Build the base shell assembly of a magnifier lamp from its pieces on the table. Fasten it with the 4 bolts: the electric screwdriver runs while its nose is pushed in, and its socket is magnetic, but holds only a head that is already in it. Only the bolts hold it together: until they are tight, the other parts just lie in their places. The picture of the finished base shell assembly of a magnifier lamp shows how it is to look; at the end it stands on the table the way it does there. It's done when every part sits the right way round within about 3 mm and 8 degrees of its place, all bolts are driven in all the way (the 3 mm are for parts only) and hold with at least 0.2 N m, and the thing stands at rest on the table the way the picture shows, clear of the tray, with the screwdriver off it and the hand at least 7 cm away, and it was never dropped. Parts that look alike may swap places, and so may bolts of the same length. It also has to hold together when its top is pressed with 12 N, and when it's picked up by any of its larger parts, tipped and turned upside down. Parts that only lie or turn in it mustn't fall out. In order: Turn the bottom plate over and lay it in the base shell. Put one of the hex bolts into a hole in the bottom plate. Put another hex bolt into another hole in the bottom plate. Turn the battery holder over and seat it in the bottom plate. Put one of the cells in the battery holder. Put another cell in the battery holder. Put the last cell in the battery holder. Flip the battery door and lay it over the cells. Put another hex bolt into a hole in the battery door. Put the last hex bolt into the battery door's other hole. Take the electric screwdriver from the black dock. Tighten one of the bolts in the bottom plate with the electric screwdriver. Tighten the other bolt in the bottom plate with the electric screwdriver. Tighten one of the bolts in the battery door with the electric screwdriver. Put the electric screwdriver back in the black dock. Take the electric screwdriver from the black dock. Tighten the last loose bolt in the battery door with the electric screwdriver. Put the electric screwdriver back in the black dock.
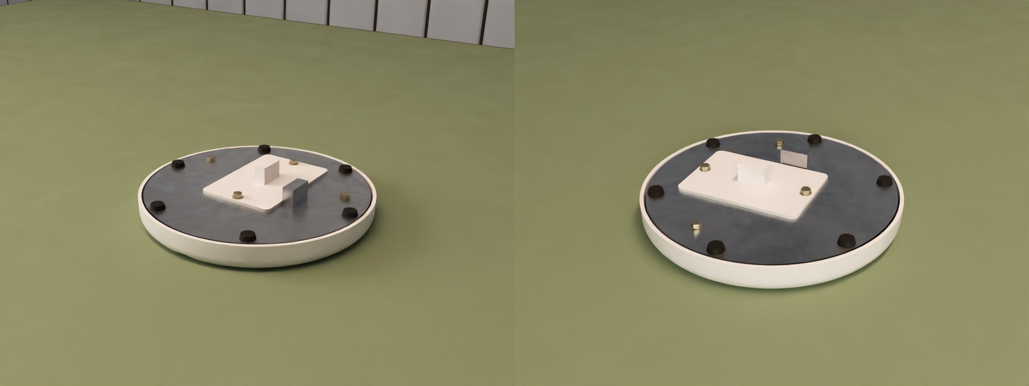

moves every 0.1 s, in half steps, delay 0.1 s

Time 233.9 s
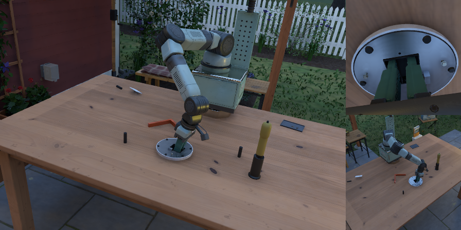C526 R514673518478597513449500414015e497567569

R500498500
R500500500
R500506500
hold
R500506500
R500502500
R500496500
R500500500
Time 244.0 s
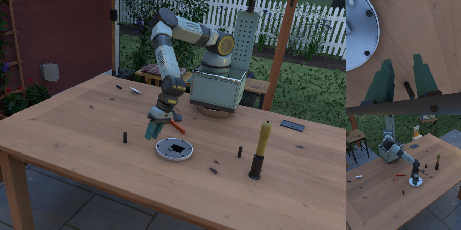C526 R479655511466592484442465426032e486553586

R386468498469506511500
R392468505471504511500
R392466513471502511500e471496564
R398466517474500510500
R399466526477500510500e473502568
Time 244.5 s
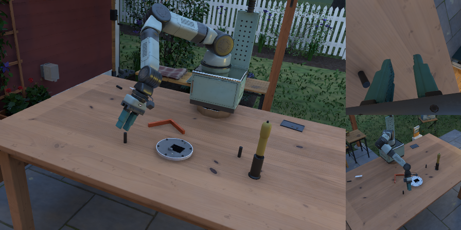C526 R450646513457582462444443440032e479551602

R399464533478498509500
R401468543480496507500
R404468555481494508500e479502580
R413472567487494507500
R420478577489494504500
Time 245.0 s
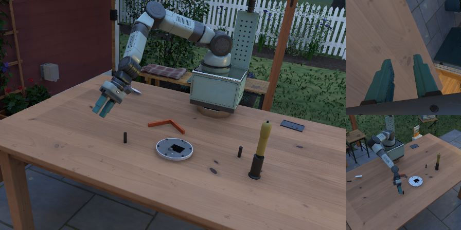C526 R427638523453572449450430449032e474551617

R430484585492492504500e494494574
R439490592496492502500
R446496600499492502500
R453500603501492498500
R463508610505492496500
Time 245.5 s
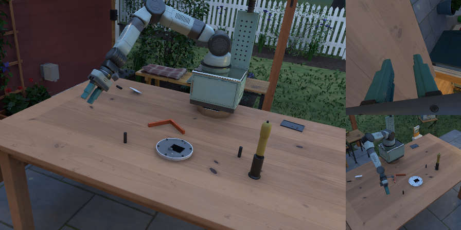C526 R411636547455568442455427449032e474547634

R471508609506494495500
R479514610508496493500
R483516608510496493500
R487518611515496491500
R493520614513496490500
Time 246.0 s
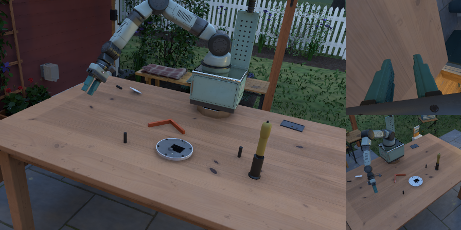C526 R404639579463576446454435440032e478537635

R497522619514498488500
R504522619516500489500
R510522611516500489500
R512524613517502488500
R512524615518502486500
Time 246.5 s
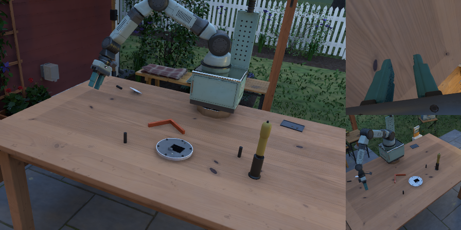C526 R405645610471586457448448432032e479536639

R516522616518502486500
R519522616518504486500
R524520612518504486500
R529520613518504486500
R535520615519506485500
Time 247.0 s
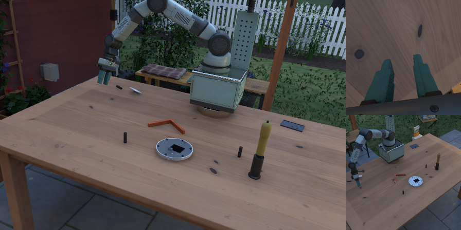C526 R410649637480593470441465427032e479537642

R538520615519508485500
R540518612519508485500
R540514612519508485500
R541512610519508485500
R541516607518508486500
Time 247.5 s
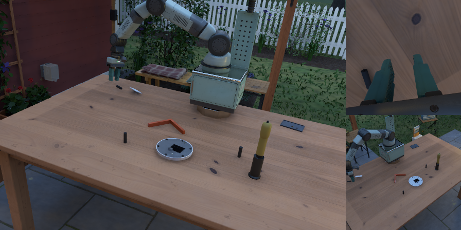C526 R421654669493599490432488427032e478541647

R537526599517506488500
R527530576515504491500
R514532544509504495500
R505526519
R501514506
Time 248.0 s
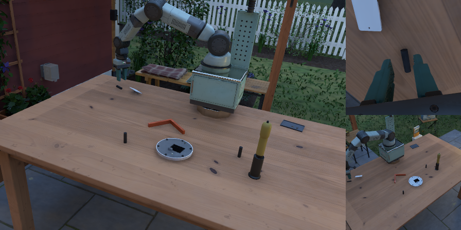C526 R427661686500600500429500430032e475547651

hold
hold
hold
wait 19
R497502500502500501500
R488512509506500505500
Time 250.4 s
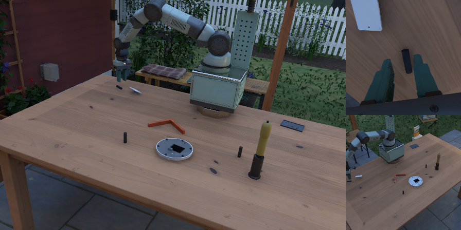C526 R427662686500600500429500430032e475548650

R479526517511500509500
R472540526515500514500
R471548528515502517500
R478544519510502510500
R487536510
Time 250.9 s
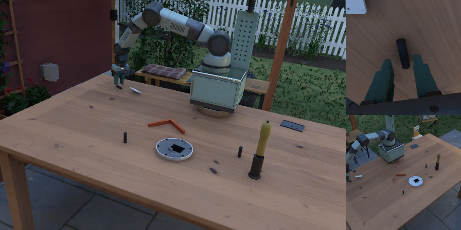C526 R421672692490599511428500430032e473556651

R495518504
hold
hold
R500500500500500500492
hold
hold
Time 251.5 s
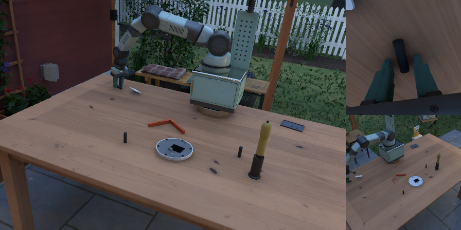C526 R420674692490599511428500430031e472558651

hold
R500500500500500500492
hold
R500500500500500500493
hold
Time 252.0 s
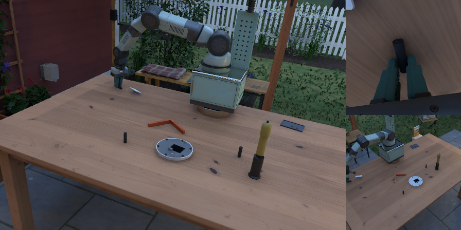C526 R420674692490599511428500430014e472558651

hold
hold
R500500500500500500495
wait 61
R500498500
R501486498
R502470497500498500500
R507450488501492498500
R516440472500482497500
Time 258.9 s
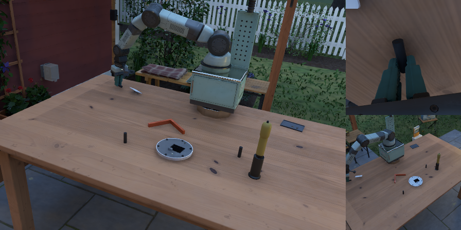C526 R421670692489599511429500430013e473555650

R527438445501466496500
R541446421503454492500
R550464405505448491500
R553480402503446492500
R553486399503444492500
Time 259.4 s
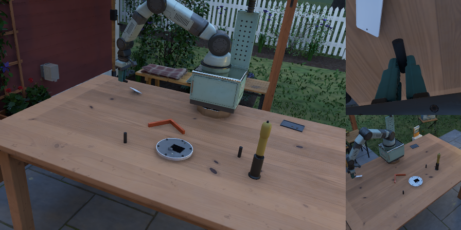C526 R432656671490599510464506407013e481534640

R550490402503446492500
R553492399503446492500
R554494400503448492500
R553498399502448494500
R551500401502448494500
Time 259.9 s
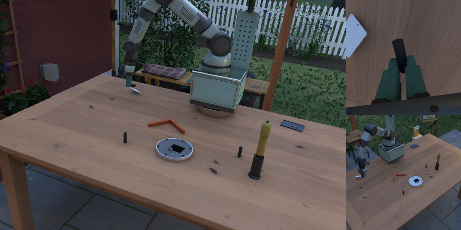C526 R444654647492599509507509401013e486526630

R551500398500446493500
R549498397502446494500
R550498399502448494500
R550498402502448494500
R553500402502446494500
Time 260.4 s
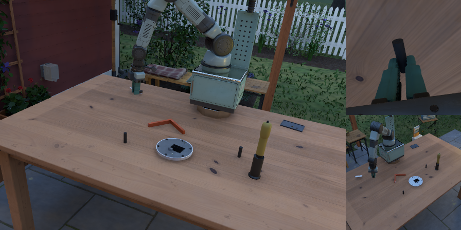C526 R458654618493600507558509419013e493520613

R553502402502446494500
R555502403499448494500
R554500400499448494500
R553500402501448496500
R554502400501446496500
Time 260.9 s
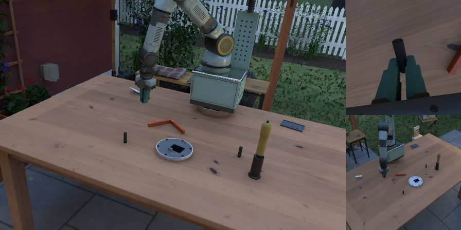C526 R471654595495600505587507451013e499519602

R555504403501446496500
R554504400501446496500
R550502402501448496500
R551500398498446496500
R550498402498448496500
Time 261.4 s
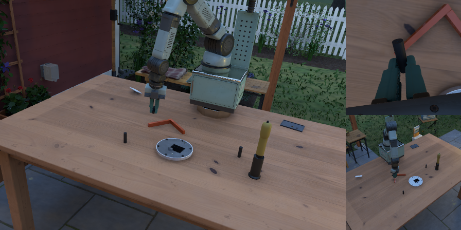C526 R486655566497600504600503504013e510521585

R550500402500448497500e533512457
R553502402500448497500
R554502400498446496500
R551502401498446496500
R550506399500446497500
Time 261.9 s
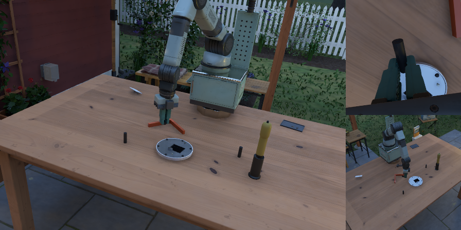C526 R500655540499600502587500550013e517525575

R551512401498446499500
R550518405497446498500
R546530414497452498500
R535542431498460499500
R524546456498474499500
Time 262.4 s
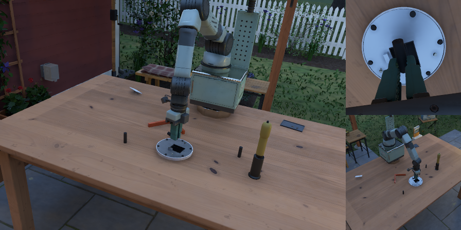C526 R512662517500600501556499583013e520537564

R512538481498488499500
R501520496
R500508500
hold
hold
hold
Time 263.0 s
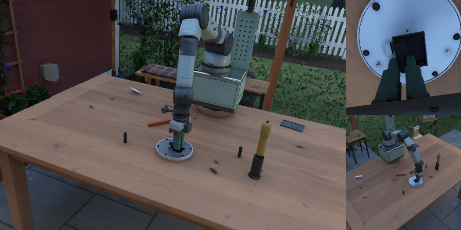C526 R513667514500600500552500586013e519542561

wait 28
R500504500
R501508498
R501510498
R500510497499498502500
R498510499
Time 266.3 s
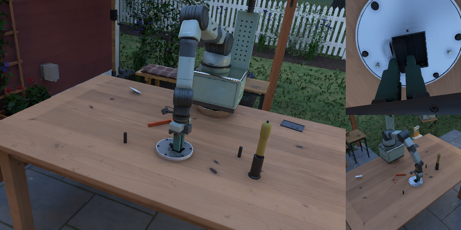C526 R514668514500600500552500586013e519543561

R500510500500500500500
R503506500
R504502498
R504502498
R501504498
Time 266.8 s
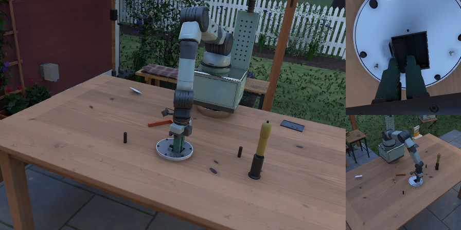C526 R514670514500600500551500586013e520544560

R501504498
R501504498
R502504501
hold
hold
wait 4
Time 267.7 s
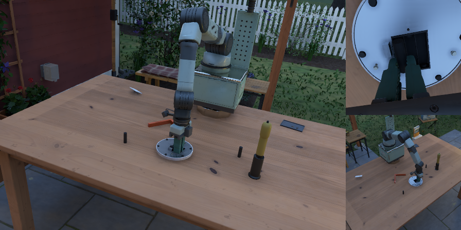C526 R514671513500600500552500586013e520545560

hold
R503504500
hold
hold
hold
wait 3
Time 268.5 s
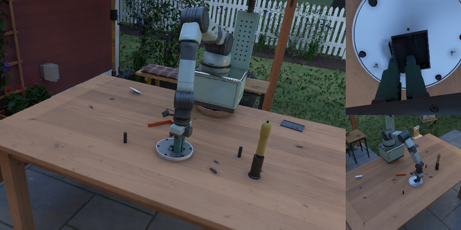C526 R514671513500600500551500586013e520545559

R503504500500500500515
R503504500500500500506
hold
R502504501
hold
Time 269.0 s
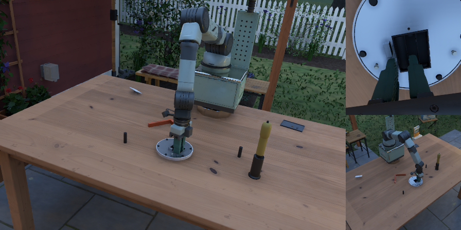C526 R514671513500600500551500586019e520545559

hold
hold
hold
hold
hold
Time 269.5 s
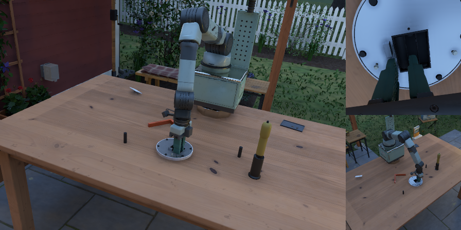C526 R514671513500600500551500586019e520545559

hold
hold
hold
hold
hold
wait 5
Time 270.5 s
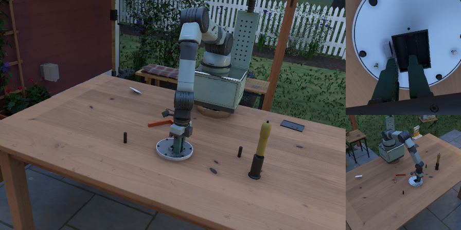C526 R514671513500600500551500586019e520545559

hold
hold
hold
hold
hold
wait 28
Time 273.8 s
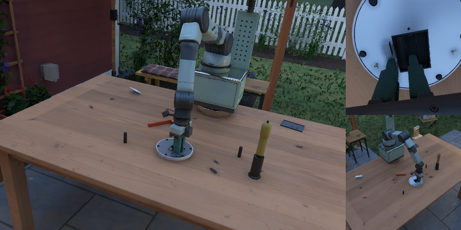C526 R514671513500600500551500586019e520545559

hold
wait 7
R502494501
R499480502500500500513
R488468499494516498500
R474466498486538495500
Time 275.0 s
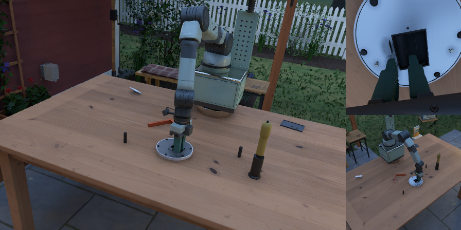C526 R514667513500600498555501584028e520542561

R463472499483556489500
R456476499479566484500
R453482499479568481500
R450482499480570480500
R453484499481568475500
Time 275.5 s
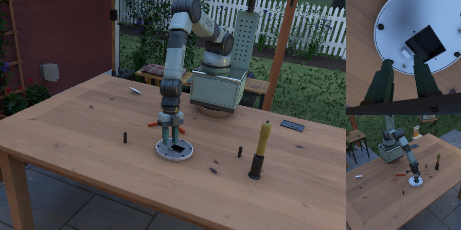C526 R503661513507597479592502540032e509537571

R453484499481568473500
R456486499482566471500
R453486502484566468500
R455486503485562463500
R455484503485562461500
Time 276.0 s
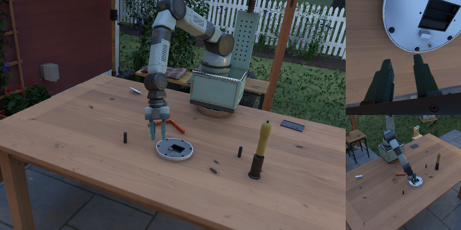C526 R492658513513591460597480487032e495539583

R456484504486562459500
R458486505487560457500
R460488509488556453500
R459490514488554450500
R459490517488554447500
